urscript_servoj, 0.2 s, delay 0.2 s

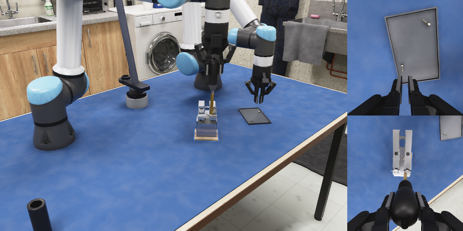R joints 33 11 88 97 89 -102, 457 3 280, -3 1 -100, 71 71 -1, 35. L joints -8 -3 138 136 90 127, 429 336 68, 0 0 -100, -71 -70 0, 10. Camera 1119 -760 592, -68 59 -44, 67 75 -1
servoj([0.5739, 0.1899, 1.5314, 1.7007, 1.5458, -1.7813]) # right
rq_move(151) # right
servoj([-0.1345, -0.0496, 2.4135, 2.3649, 1.5743, 2.2150]) # left
rq_move(225) # left

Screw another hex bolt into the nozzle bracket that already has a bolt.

servoj([0.5750, 0.1965, 1.5271, 1.6967, 1.5475, -1.7805]) # right
rq_move(255) # right
